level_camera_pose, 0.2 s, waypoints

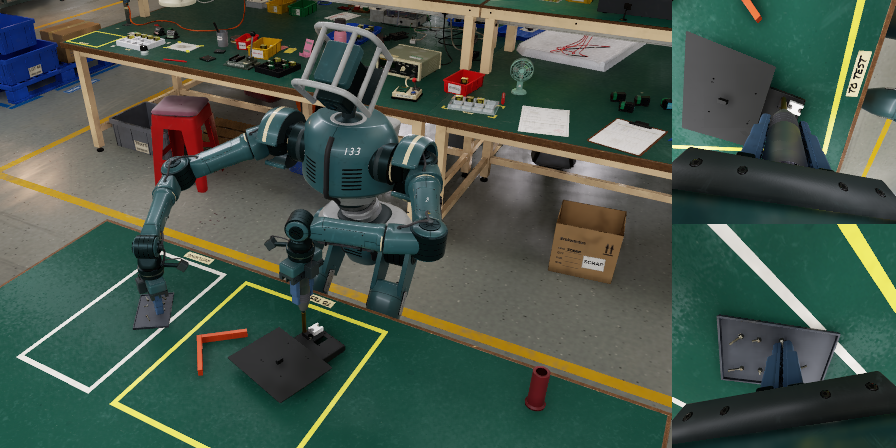R -504 1187 1450, 0 100 0, 47 0 -88, 2. L -93 1047 1330, 0 100 1, 63 0 77, 37. Base. Camera 1202, 0 53 85, 100 1 0
R374797613500600500547500412002 L477762582500600501563500577037 B500500500

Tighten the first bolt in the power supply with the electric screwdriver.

R374797613500600500547500412000 L477763582500600501563500577000
